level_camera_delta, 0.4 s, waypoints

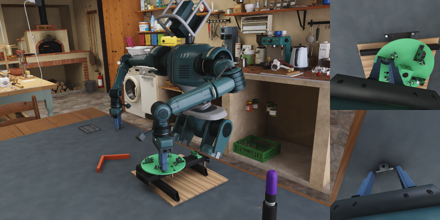R -320 567 1663, 1 100 0, -15 1 -99, 58. L -29 479 929, -1 100 0, -29 0 96, 21. Base. Camera 584, -1 28 96, 100 5 0

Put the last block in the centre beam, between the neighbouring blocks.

R500500500500500500475 L500501500500500500479 B500500500
